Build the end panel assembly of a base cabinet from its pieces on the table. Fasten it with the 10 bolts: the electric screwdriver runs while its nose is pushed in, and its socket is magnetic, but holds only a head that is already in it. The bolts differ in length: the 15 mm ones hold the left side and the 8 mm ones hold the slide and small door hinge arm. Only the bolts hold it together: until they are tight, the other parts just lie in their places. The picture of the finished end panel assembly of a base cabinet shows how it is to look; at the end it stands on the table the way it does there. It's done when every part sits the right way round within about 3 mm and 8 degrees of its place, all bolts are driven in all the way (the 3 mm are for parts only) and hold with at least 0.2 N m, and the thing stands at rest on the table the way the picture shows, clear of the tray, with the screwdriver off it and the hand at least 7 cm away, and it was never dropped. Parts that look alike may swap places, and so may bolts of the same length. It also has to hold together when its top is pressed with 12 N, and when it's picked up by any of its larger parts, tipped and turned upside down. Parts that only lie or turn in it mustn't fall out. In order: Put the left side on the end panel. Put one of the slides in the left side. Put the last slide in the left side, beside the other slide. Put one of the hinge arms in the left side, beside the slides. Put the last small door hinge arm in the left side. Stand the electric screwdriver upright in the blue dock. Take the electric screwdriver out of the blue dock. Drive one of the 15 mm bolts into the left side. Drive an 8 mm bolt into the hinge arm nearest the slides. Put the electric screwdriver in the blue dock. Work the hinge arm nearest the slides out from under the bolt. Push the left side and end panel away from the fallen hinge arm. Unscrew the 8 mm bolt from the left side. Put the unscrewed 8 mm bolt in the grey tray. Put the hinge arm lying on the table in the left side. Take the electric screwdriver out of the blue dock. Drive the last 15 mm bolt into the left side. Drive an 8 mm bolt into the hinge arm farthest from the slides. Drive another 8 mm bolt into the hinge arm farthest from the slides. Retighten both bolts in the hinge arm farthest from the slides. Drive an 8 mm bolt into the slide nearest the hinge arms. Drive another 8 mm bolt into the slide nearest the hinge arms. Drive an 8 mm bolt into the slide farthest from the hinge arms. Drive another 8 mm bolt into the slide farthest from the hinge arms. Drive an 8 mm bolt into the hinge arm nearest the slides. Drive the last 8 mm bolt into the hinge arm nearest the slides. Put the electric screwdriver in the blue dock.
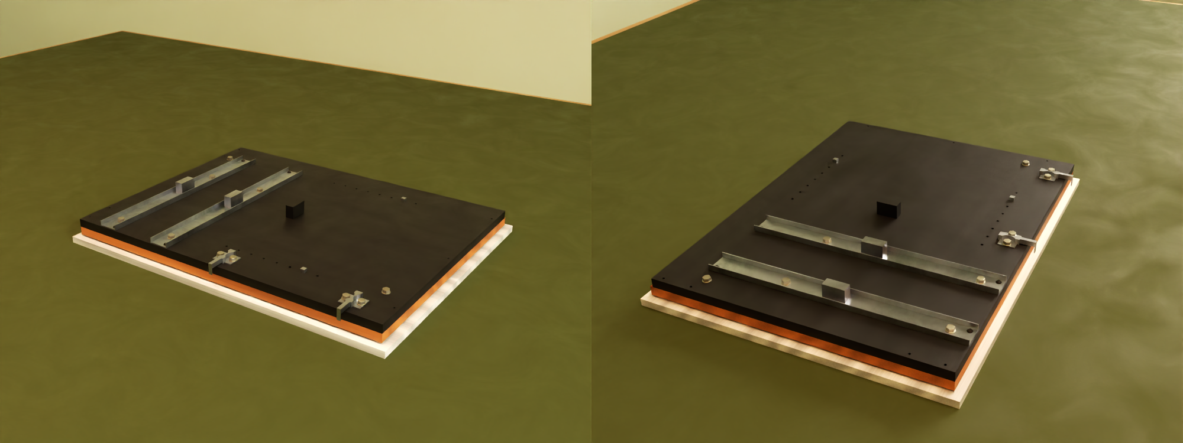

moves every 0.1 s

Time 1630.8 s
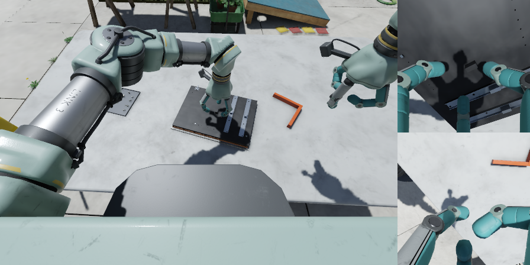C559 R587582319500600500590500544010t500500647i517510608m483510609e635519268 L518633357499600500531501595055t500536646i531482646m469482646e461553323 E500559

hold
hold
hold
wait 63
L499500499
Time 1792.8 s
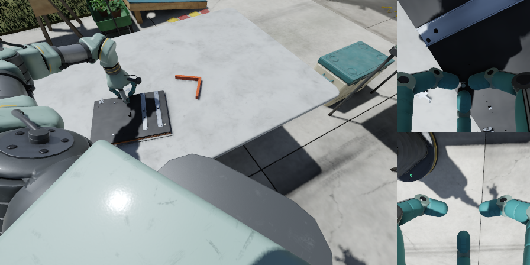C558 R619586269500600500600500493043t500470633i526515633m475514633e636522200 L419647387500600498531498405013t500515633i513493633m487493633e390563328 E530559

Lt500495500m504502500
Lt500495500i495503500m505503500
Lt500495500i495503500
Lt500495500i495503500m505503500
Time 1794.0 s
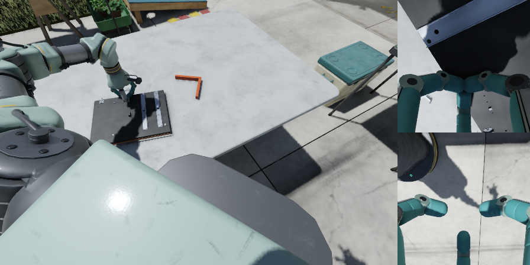C558 R619586269500600500600500493043t500470633i526515633m475514633e636522200 L419647387500600498531498405000t500508632i507496632m493496632e391563328 E530559

hold
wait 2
L500498499500498500500
L500498499500492500500
L500498499501483500500
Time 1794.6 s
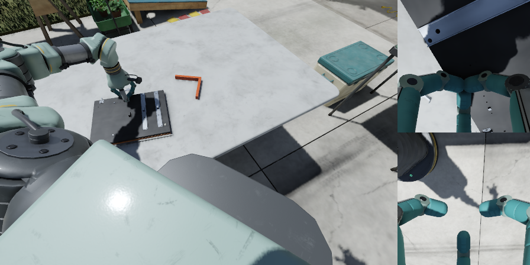C558 R619586269500600500600500493043t500470633i526515633m475514633e636522200 L419647387500600498535498406000t500508632i507496632m493496632e391563328 E530559

L500498499501467501500
L500498499501452501500
L500498499500440501500
L500499499500434501500
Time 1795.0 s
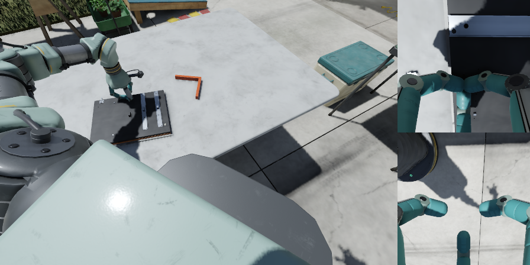C558 R619586269500600500600500493043t500470633i526515633m475514633e636522200 L419647387500600499568499427000t500508632i507496632m493496632e390564328 E530559

L500499498500430501500
L500499498500429501500
L500499498500428501500
L500499498500428501500i496502498
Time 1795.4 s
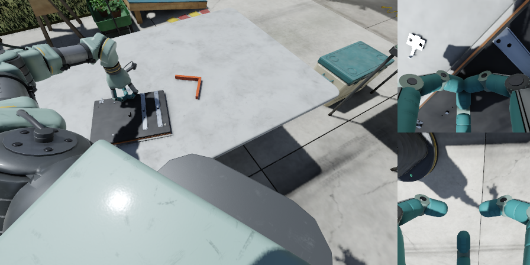C558 R619586269500600500600500493043t500470633i526515633m475514633e636522200 L419647387500600499600500500000t500508632i507496632m493496632e391565328 E530559

L500499498501428501500
L500499498501428501500
L500498498501428501500m503503497e501500501
L500498499500428501500
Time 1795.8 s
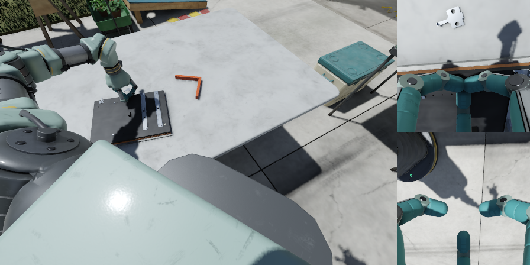C558 R619586269500600500600500493043t500470633i526515633m475514633e636522200 L419647387499600499573501568000t500508632i507497632m493496632e390565327 E530559

L500498499500428501500
L500499499500428501500
L500499499500428501500
L500499499500428501500t500497498
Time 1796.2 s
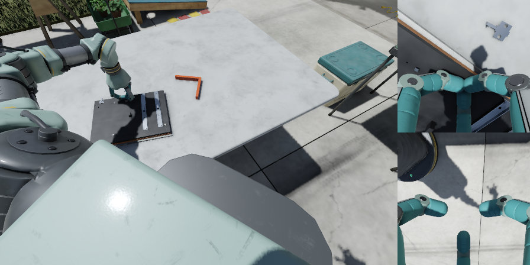C558 R619586269500600500600500493043t500470633i526515633m475514633e636522200 L419647387499600498507502600000t500508632i507497632m493496632e390566327 E530559

L501499499500428501500
L501499499501428501500
L501499499501428501500
L501499499501428501500
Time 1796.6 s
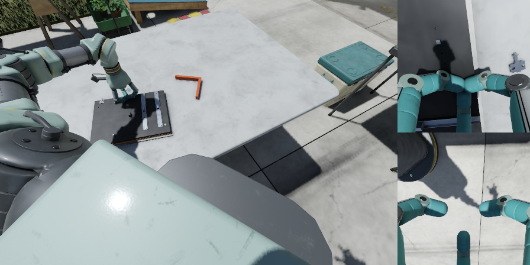C558 R619586269500600500600500493043t500470633i526515633m475514633e636522201 L419647387500600498445501583000t500508632i507497632m493496632e390567327 E530559

L500499499500428501500
L500499499500428501500
L500499499500428501500
L500499499500428501500
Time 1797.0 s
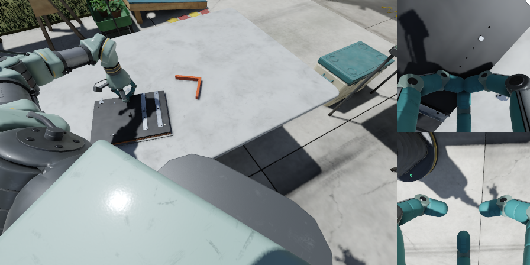C558 R619586269500600500600500493043t500470633i526515633m475514633e636522201 L419647387500600498401500514000t500508632i507497632m493496632e390568326 E530559

L500499499500428501500
L500499499501428501500
L500499499501429501500i497501498
L500499499501434501500
